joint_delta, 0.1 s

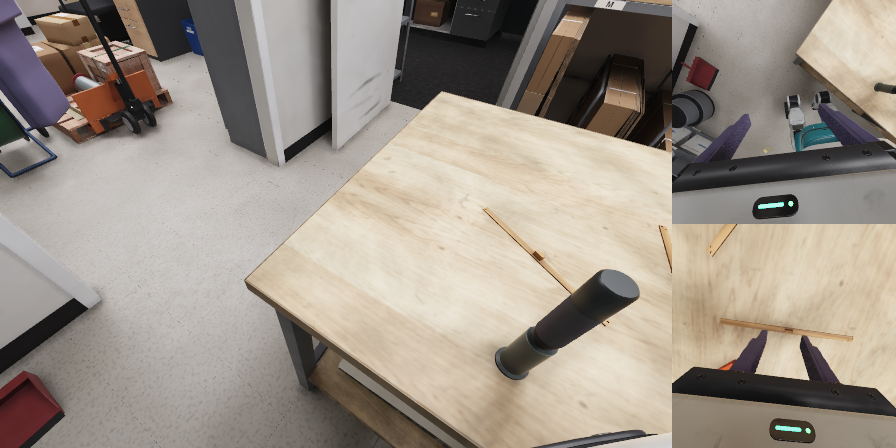R joints 94 91 -98 67 92 -86 103, 327 -691 61, 0 0 -100, 80 -60 0, 62. L joints 141 40 -91 97 136 -115 67, 324 185 415, 0 0 -100, 1 -100 0, 128. Torso joints 278. Base. Camera 148 -13 485, 66 -11 -74, -16 -99 0

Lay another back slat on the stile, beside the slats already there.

R497498498495500506496505 B500500500
